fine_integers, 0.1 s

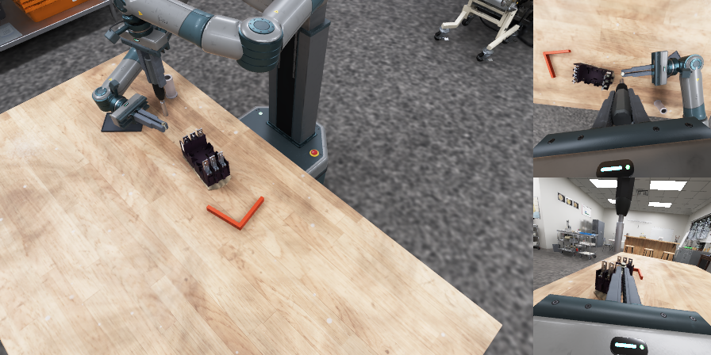R 622 80 128, -25 97 0, 97 25 0, 5. L 600 86 314, -2 0 -100, 27 -96 0, 29. Base. Camera 1005 968 1083, -41 -42 -81, -72 70 0
62181,7988,12775,-10190,-13178,-10176,487,59962,8635,31418,-31112,-4305,295,2894,0,0,0

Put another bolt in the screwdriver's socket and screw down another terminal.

62139,8108,12698,-10209,-13183,-10163,0,60224,8548,30907,-31191,-4117,266,17,1,15,1
